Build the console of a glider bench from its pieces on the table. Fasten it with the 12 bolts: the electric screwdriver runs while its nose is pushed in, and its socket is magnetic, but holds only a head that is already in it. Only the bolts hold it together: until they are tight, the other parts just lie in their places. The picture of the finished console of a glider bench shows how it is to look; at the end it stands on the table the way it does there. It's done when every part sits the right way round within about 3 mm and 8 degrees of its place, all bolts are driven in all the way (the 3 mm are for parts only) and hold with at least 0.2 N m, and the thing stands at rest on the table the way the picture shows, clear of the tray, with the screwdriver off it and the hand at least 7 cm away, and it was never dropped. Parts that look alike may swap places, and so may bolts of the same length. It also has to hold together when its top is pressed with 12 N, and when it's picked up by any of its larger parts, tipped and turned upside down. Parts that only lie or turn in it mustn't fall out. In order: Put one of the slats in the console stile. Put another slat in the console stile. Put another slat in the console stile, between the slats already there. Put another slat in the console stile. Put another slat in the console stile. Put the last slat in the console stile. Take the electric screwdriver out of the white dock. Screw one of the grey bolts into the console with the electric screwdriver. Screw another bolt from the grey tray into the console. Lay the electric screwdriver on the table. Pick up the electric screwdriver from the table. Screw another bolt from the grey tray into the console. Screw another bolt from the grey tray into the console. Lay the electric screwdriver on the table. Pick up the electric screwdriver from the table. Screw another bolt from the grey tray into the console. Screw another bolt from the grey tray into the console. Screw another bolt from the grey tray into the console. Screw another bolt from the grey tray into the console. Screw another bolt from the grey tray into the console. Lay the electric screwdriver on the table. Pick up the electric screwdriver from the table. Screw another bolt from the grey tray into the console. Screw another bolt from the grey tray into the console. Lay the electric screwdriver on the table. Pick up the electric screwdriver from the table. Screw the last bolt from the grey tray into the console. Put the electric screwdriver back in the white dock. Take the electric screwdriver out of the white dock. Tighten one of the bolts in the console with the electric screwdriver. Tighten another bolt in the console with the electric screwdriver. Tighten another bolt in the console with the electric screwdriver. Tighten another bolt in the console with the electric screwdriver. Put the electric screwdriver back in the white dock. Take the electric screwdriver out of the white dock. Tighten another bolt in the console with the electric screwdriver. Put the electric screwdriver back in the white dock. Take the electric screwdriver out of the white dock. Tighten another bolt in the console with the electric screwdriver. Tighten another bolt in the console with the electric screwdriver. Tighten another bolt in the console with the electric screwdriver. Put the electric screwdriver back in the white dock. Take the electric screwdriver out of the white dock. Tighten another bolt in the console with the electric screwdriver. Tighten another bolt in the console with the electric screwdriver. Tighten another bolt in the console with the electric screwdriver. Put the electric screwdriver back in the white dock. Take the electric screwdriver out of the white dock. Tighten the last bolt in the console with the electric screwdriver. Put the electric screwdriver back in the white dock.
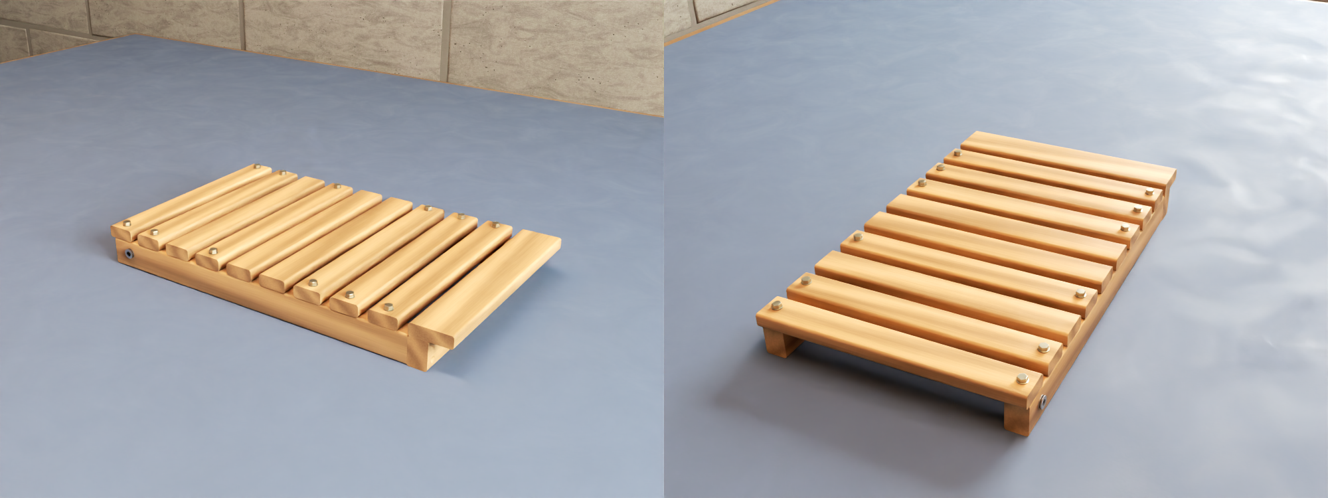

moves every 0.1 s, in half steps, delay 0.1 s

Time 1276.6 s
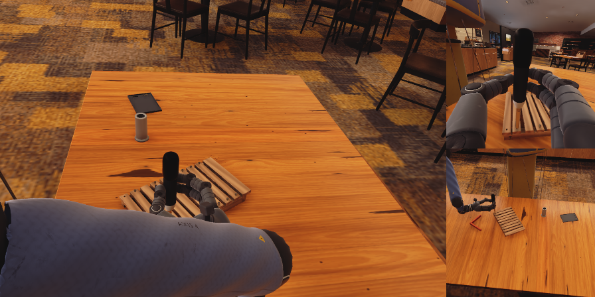C536 R487632394445498583583500555023t500477676i515522678m485522677e456545287

hold
hold
Re500546526
hold
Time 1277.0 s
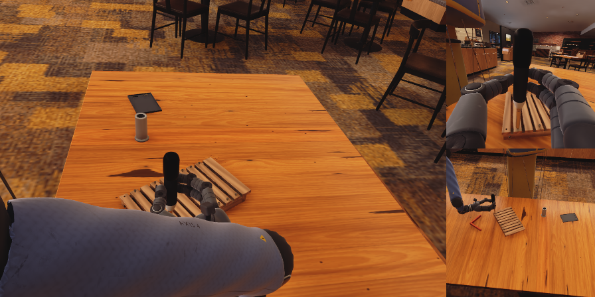C536 R488632394445499584584500555023t500477676i515522678m485522678e455548288

R493500503
R493504503
R491506504e517494514
R493504503
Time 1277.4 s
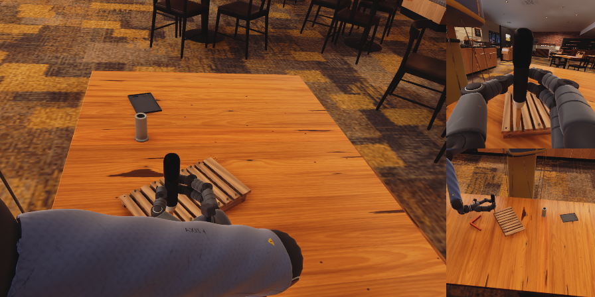C536 R487633394445498583583500555023t500477676i515522678m485522678e456551289

hold
hold
hold
hold
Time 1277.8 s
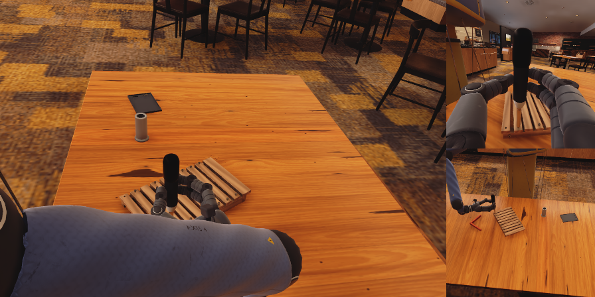C536 R487633394445498583583499555023t500477676i515522678m485522678e456551290

hold
hold
hold
hold
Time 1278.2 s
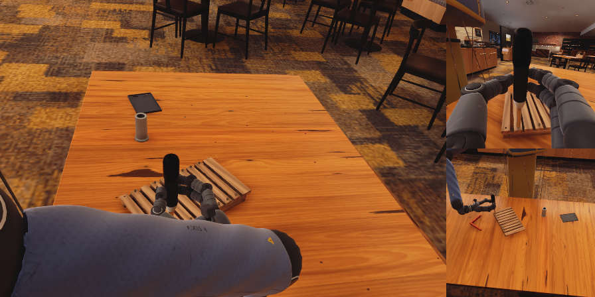C536 R487633394445498583583499555023t500477676i515522678m485522678e456551290

hold
hold
Ri500483494
hold
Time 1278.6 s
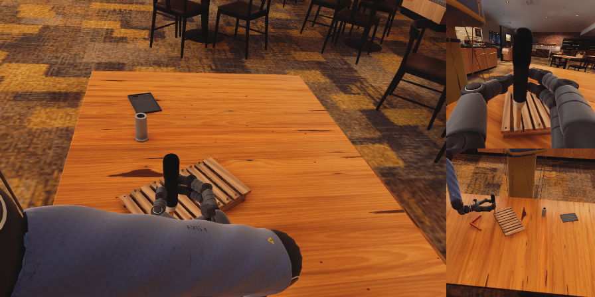C536 R487633394445498583583499555023t500477676i515522678m485522678e456551290

hold
hold
hold
hold
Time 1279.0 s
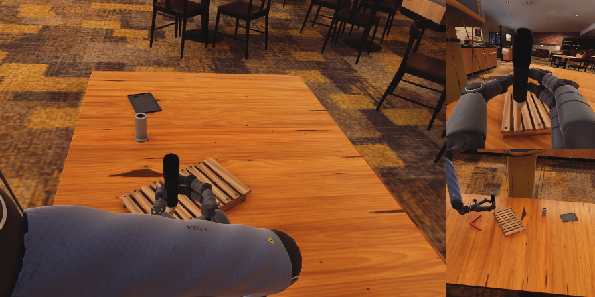C536 R487633394445498583583499555023t500477676i515522678m485523678e456551290

hold
hold
R493496503
R493494503
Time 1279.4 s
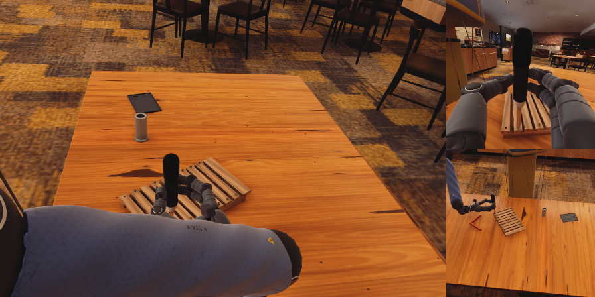C536 R487633394445498583583500555023t500477676i515522678m485523678e456551290

R493494503
R493494503
hold
hold
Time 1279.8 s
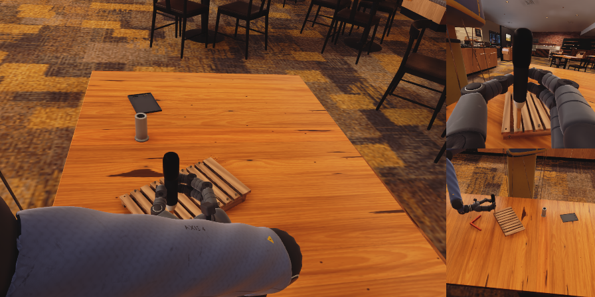C536 R487632394445499583583500555023t500477676i515522678m485523678e455551289

hold
hold
hold
hold
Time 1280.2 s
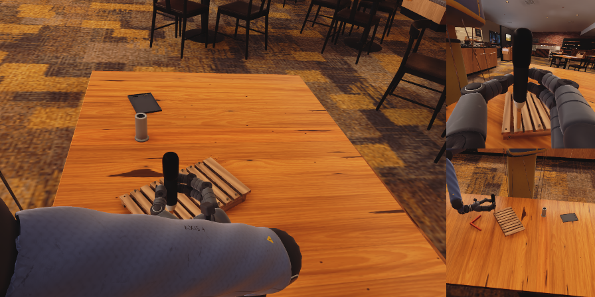C536 R487632394445499583583500555023t500477676i515522678m485523678e455551289

R494494502
R494488502
R494474502
R494462502
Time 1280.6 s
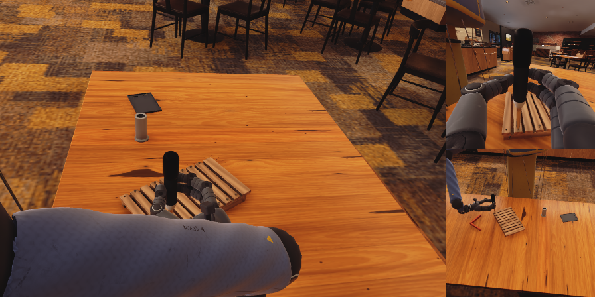C536 R487631394445499583583500555023t500477676i515522678m485522678e455550288

R490464502
R488472503
R491484504
hold
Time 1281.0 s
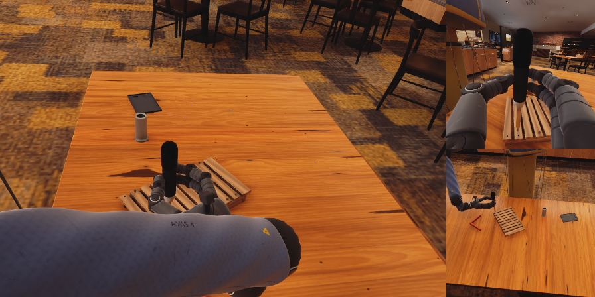C536 R486625395445499583583500555023t500477676i515522678m485522678e452548284

hold
hold
hold
R493494503499500498500
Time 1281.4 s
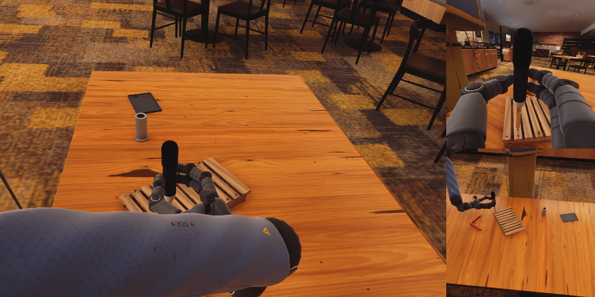C536 R486625395445499583583500555023t500477676i515522678m485522678e452548284

hold
hold
hold
hold
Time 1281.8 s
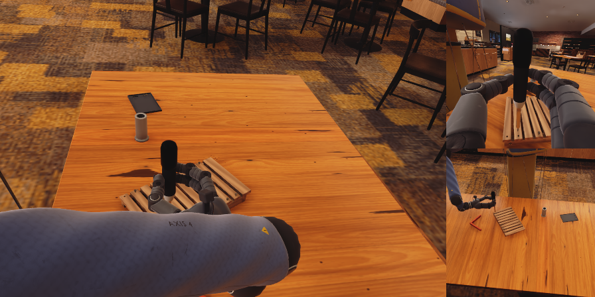C536 R486625395445499583583500555023t500477676i515522678m485522678e451548284

hold
hold
hold
hold
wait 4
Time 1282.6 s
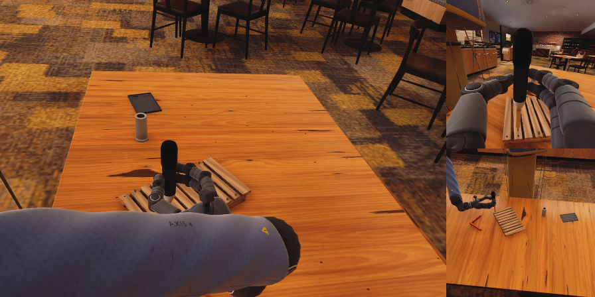C536 R486625395445499583583500555023t500477676i515522678m485522678e451548284

hold
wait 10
Rm500483493
hold
hold
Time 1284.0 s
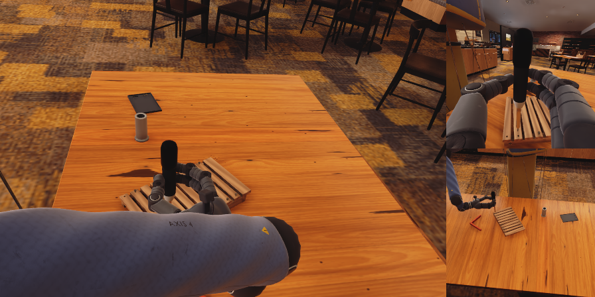C536 R486625395445499583583500555023t500477676i515522678m485522677e451548284

hold
R496498502m500483494
R500504500500502500500
R502508499
R499510498
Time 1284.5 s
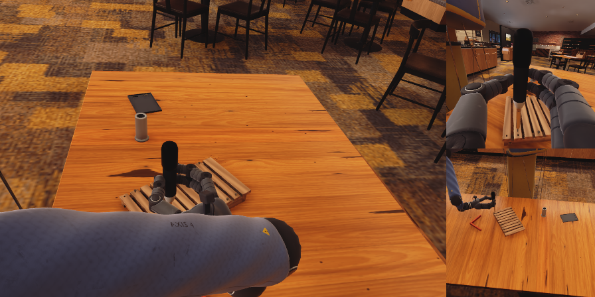C536 R487626394445499584584500555023t500477676i515522678m485522677e452549285

R496506502t500523490
hold
hold
hold
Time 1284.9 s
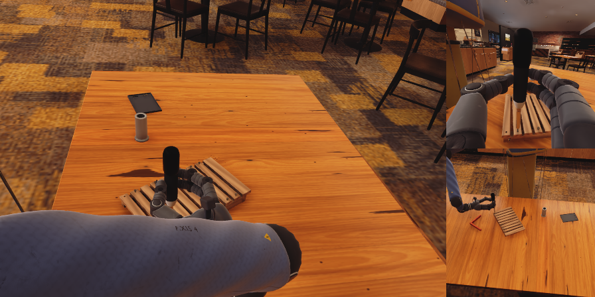C536 R487628394445499584584500555023t500477676i515522678m485522677e453550286

hold
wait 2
R494498502
R494500502
R494502502
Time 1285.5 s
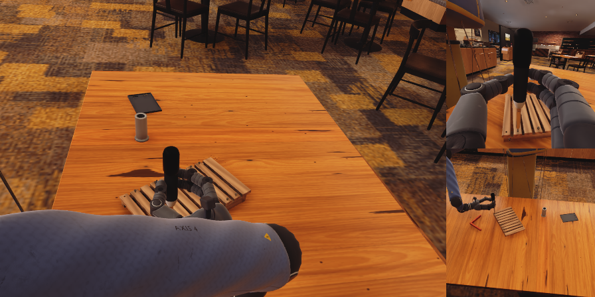C536 R487629394445499584584500555023t500477676i515522678m485523677e453550286

R494502502
hold
hold
hold
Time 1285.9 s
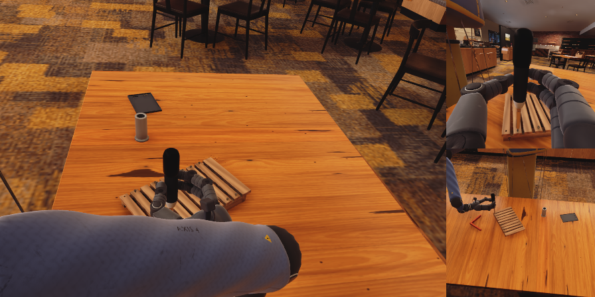C536 R487629394445499584584500555023t500477676i515522678m485523677e453550286

hold
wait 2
R496496502
R502496504
R503496507
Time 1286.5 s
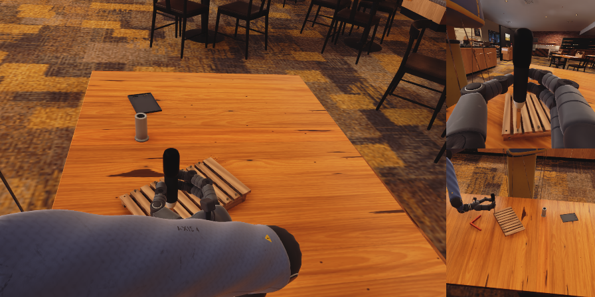C536 R488629394445499584584500555023t500477676i515522678m485522677e454550287

R501494506
R492494501
R482494494
R479494492
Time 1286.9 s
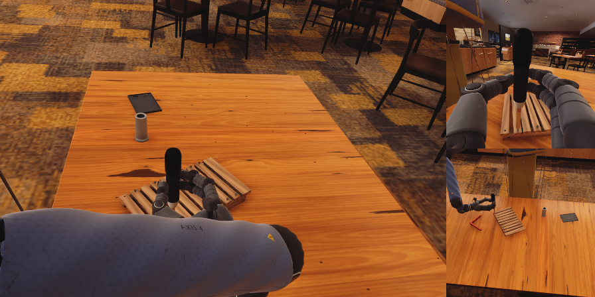C536 R488629394445499584584500555023t500477676i515522678m485523677e454550287

hold
R497496503
R505494513
R509494516
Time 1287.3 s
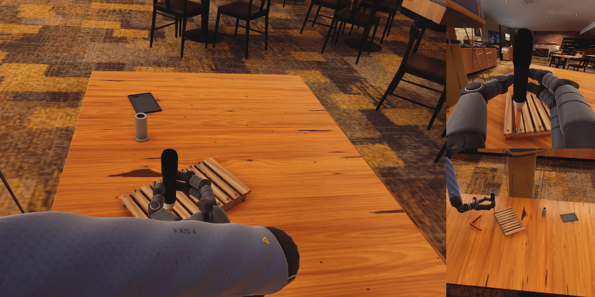C536 R487629394445499584584500555023t500477676i515522678m485523677e453550286

R502496510t500522491
R492496501
R482496493
R479494492
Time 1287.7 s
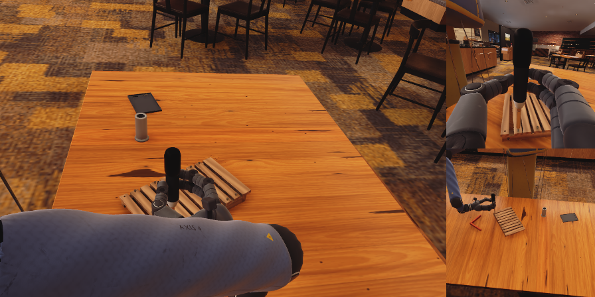C536 R488629395445499584584500555023t500477676i515522678m485523677e453550287

hold
R497496503
R505496513
R509496516
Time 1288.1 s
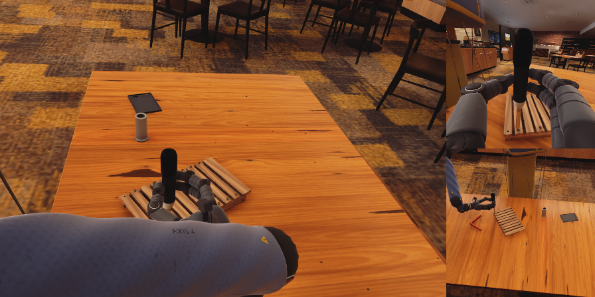C536 R486629394445499584584500555023t500477676i515522678m485522677e452550285

hold
R494494502
R490494496
R489494494
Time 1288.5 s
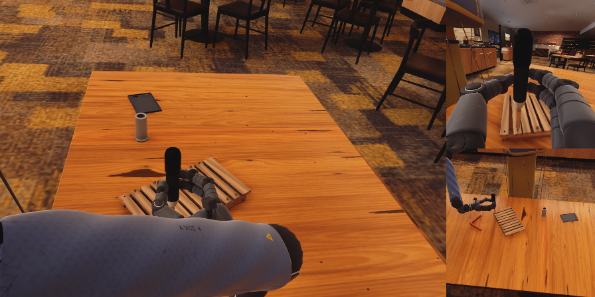C536 R488630395445499584584500555023t500477676i515522678m485523677e453551287

hold
R494496501
hold
hold
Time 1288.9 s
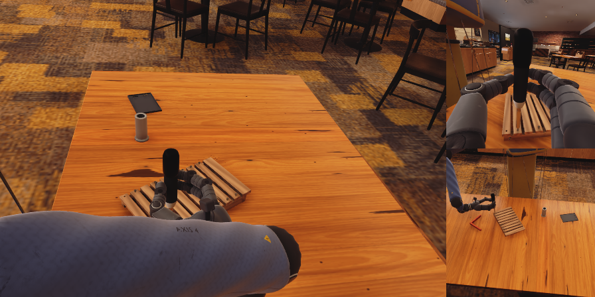C536 R487630394445499584584500555023t500477676i515522678m485523677e453550286

Re506522519
hold
R493498505
R494500502e517492510
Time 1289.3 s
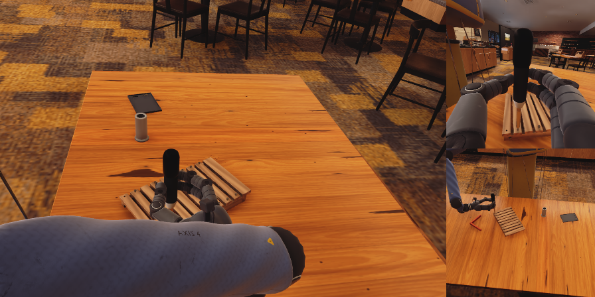C536 R487630394446499584584500554023t500477676i515522678m485523678e452553287

R494500501
R496498500e518488506
R494502501
R494502502e517490508
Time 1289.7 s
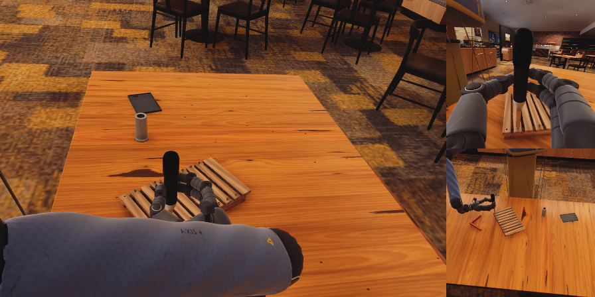C536 R487631394445499584584500555023t500477676i515522678m485523678e454552288

R494500502
hold
hold
hold
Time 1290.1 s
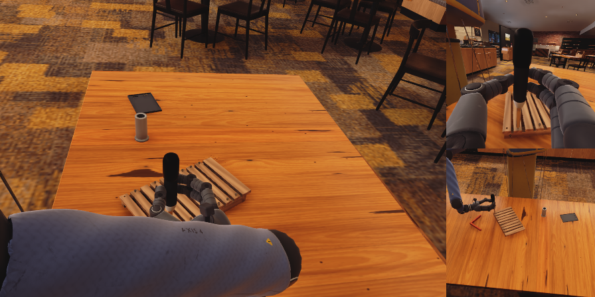C536 R487632394445499584584500555023t500477676i515522678m485523678e454551288

hold
hold
R497496503
R502496506
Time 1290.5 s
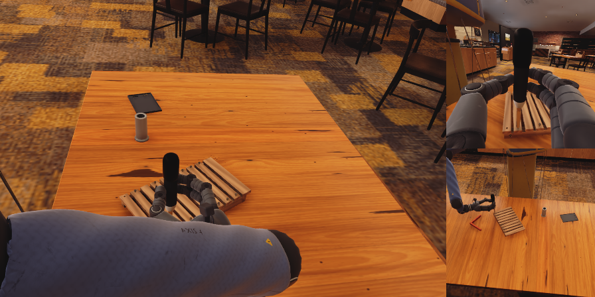C536 R487632394445499584584500555023t500477676i515522678m485523678e454551288

R502496506
R500494504
R494494501
R484496494
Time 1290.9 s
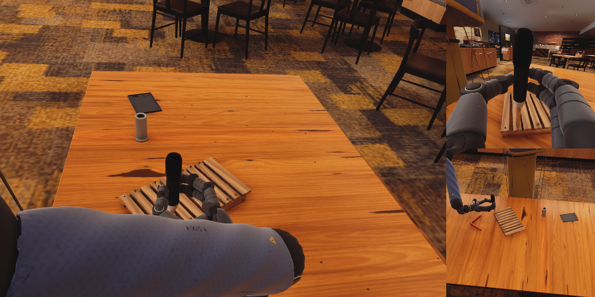C536 R488632394445499584584500555023t500477676i515522678m485523678e455551289

R481494491
hold
R495496504
R505496513
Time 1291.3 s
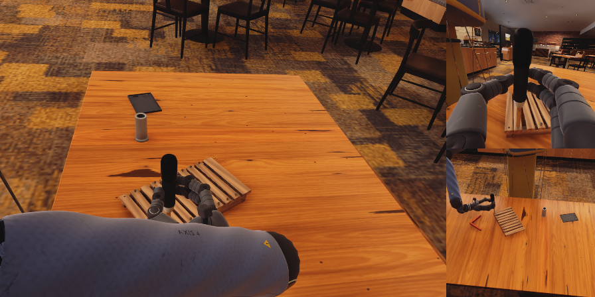C536 R487632393445499584584500555023t500477676i515522678m485523678e454550287

R508494514
R502496510
R493496503
R484494494
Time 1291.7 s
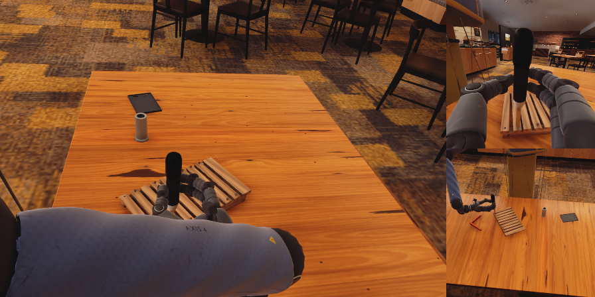C536 R488632394445499584584500555023t500477676i515522678m485523678e455551289

R481494491
hold
R495496504
R503496512
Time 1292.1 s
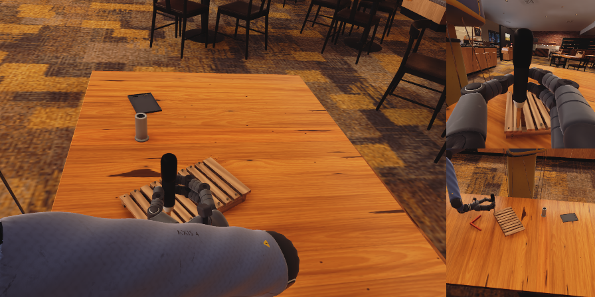C536 R486632393445499584584500555023t500477676i515522678m485523678e454551287

R506496515
hold
R494494502
R484494494
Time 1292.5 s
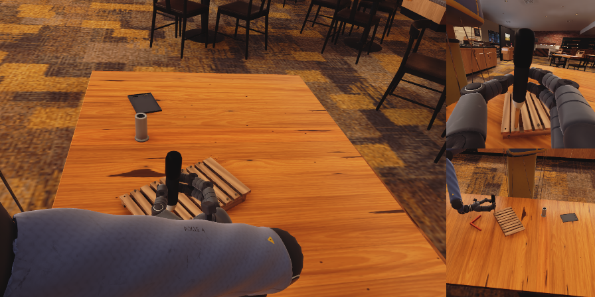C536 R488632395445499584584500555023t500477676i515523678m485522678e454551288

R482496493
hold
R494494501
R500494504
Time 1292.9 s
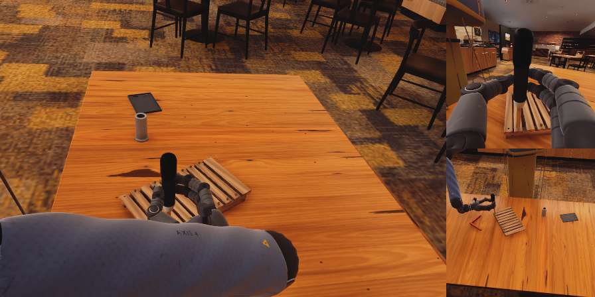C536 R486632393445499584584500555023t500477676i515522678m485523678e453551287

R502496506
R500496504
hold
hold
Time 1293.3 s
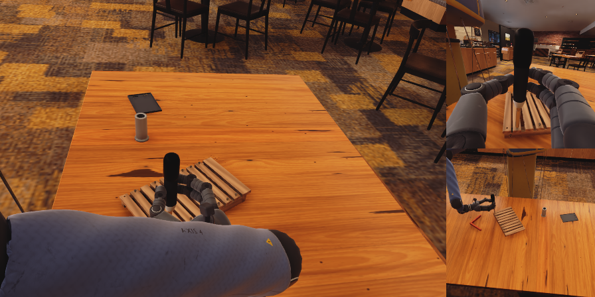C536 R487632394445499584584500555023t500477676i515522678m485523678e454551288

hold
Re505528517
hold
R493500505
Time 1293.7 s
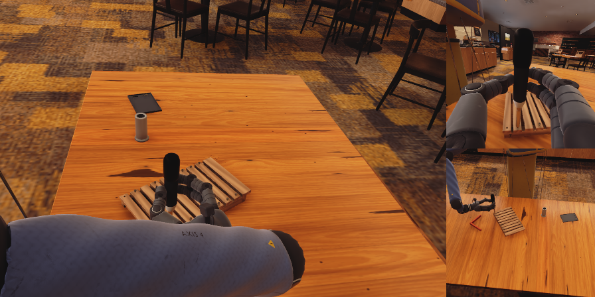C536 R487632394446499584584500554023t500477676i515522678m485523678e453555289

R494506502e521494515
R494506502
R494502502
hold
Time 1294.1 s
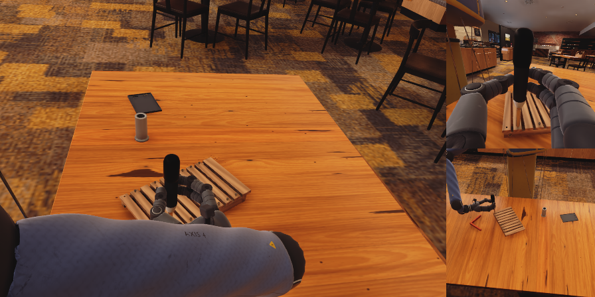C536 R487633394445499584584500555023t500477676i515522678m485523678e454554290

hold
hold
hold
hold
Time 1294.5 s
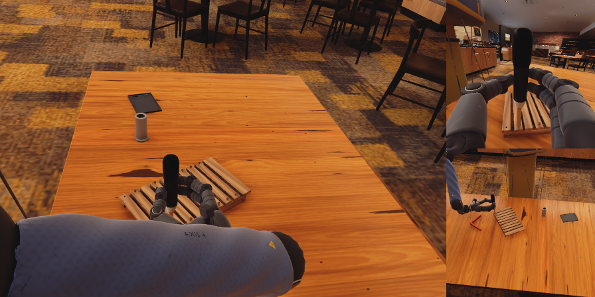C536 R487633394445499584584499555023t500477676i515522678m485523678e454554290

hold
hold
Rm500482493
hold
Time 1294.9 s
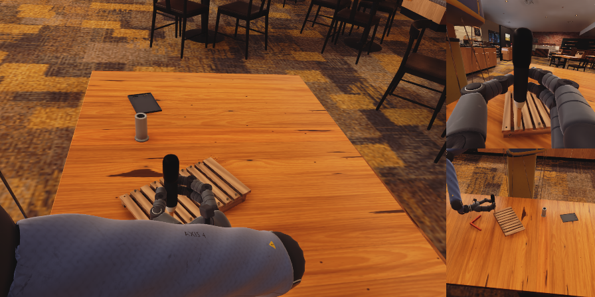C536 R487633394445499584584499555023t500477676i515522678m485523678e454554290

hold
hold
hold
hold
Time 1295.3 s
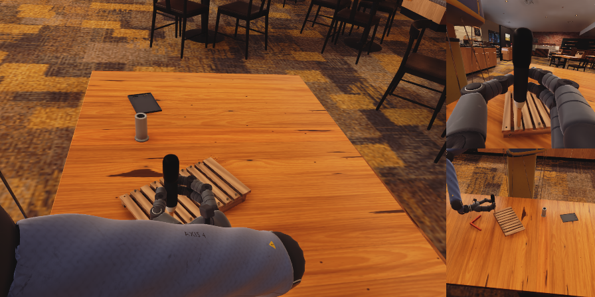C536 R487633394445499584584499555023t500477676i515522678m485523678e454554290

hold
hold
hold
hold
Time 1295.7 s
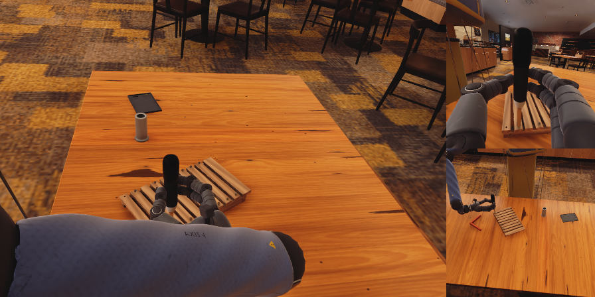C536 R487633394445499584584499555023t500477676i515522678m485523678e454554290

R494496502
R494494502e512488502
R492494501
R494494501e509486501
